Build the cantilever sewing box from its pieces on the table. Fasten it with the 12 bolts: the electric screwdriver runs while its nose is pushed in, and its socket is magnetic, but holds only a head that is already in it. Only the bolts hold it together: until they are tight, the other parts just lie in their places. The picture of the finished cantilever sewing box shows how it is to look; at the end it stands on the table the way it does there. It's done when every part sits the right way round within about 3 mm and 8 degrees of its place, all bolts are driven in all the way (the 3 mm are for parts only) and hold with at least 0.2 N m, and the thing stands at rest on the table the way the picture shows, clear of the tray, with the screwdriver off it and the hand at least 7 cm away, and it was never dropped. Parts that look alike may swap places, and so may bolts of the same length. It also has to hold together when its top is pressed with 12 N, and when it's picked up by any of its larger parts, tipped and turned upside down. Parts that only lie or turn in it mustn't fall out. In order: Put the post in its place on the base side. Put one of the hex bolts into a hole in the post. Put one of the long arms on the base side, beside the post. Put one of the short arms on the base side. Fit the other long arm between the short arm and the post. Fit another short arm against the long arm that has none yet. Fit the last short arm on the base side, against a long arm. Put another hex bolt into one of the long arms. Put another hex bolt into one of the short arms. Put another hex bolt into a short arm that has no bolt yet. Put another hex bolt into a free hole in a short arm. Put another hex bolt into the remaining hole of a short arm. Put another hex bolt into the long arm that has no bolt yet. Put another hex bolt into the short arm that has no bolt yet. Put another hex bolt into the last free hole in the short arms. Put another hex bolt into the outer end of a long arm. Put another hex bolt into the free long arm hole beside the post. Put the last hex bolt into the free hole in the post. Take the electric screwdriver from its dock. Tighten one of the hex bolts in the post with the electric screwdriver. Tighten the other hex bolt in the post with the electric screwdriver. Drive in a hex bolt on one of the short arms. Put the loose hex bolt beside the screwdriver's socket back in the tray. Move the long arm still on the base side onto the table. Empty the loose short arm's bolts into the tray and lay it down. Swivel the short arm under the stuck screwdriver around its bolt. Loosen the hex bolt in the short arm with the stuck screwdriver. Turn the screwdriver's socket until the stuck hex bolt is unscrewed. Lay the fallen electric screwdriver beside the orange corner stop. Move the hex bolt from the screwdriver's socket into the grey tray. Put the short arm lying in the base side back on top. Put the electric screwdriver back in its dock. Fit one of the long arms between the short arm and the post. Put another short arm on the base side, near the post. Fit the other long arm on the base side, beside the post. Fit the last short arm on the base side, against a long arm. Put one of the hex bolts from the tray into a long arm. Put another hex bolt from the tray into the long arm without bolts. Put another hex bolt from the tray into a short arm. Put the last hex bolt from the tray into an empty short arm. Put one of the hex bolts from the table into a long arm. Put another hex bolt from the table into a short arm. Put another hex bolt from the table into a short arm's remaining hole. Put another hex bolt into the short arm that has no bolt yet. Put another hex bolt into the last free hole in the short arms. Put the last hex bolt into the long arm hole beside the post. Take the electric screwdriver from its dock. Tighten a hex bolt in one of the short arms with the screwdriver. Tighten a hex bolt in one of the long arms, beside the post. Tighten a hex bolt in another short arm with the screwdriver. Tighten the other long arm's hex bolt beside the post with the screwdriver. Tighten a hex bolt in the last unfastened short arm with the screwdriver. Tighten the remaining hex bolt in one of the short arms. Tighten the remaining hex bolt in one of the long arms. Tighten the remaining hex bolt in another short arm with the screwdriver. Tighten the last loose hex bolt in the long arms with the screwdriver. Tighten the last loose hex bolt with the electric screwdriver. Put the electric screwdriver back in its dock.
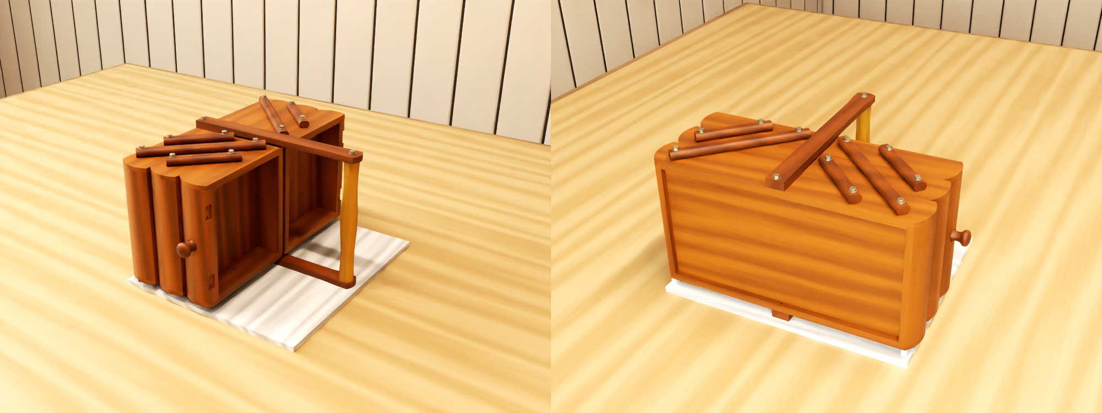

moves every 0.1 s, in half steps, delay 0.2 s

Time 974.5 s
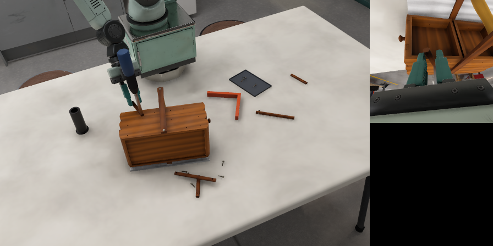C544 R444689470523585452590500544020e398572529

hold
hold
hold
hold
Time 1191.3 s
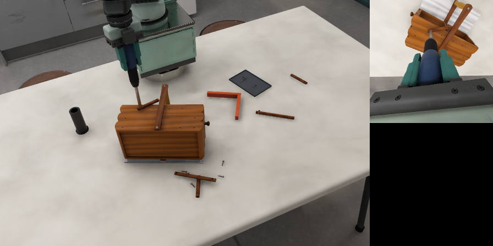C544 R449651468504599488584503553034e450547543

hold
hold
hold
hold
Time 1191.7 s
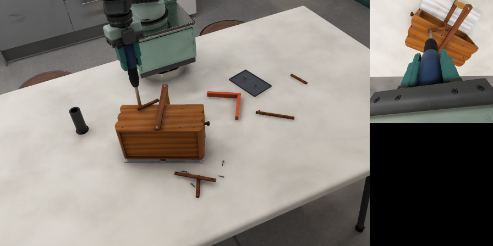C544 R449651468504599488584503553034e450547543

hold
hold
hold
hold
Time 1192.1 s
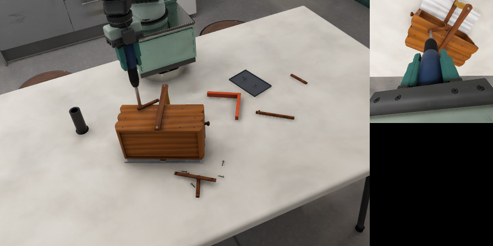C544 R449651468504599488584503554034e450547543

hold
hold
hold
hold
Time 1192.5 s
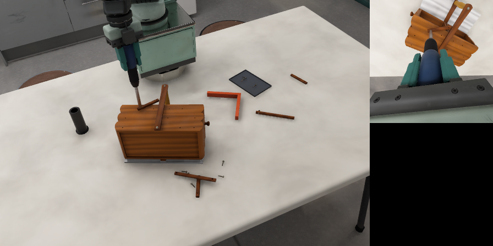C544 R449651468504599488584503553034e450547543

hold
hold
hold
hold
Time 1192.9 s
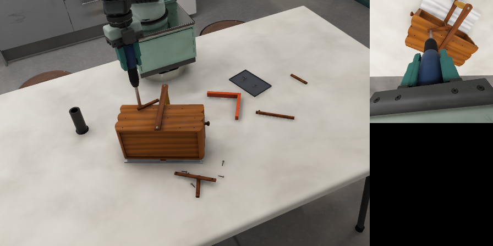C544 R449651468504599488585503553034e450547543

hold
hold
hold
hold
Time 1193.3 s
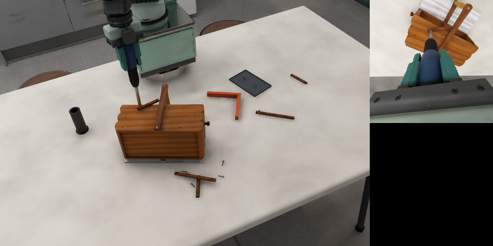C544 R449651468504599488584503553034e450547543

hold
hold
hold
hold
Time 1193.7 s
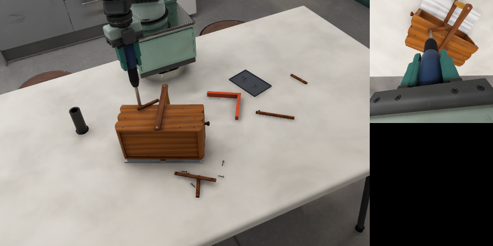C544 R449651468504599488584503553034e450547543

hold
hold
hold
hold
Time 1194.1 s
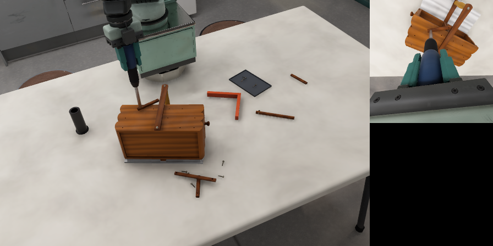C544 R449651468504599488584503553034e450547543

hold
hold
hold
hold
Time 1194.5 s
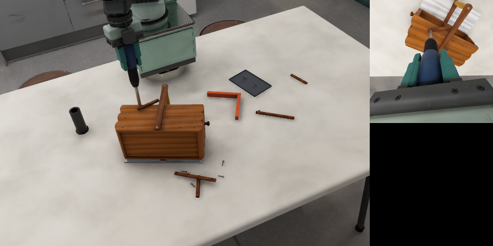C544 R449651468504599488584503553034e450547543

hold
hold
hold
hold
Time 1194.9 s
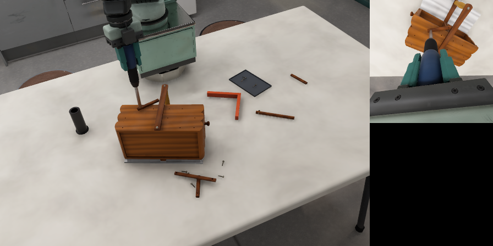C544 R449651468504599488584503553034e450547543

hold
hold
hold
hold
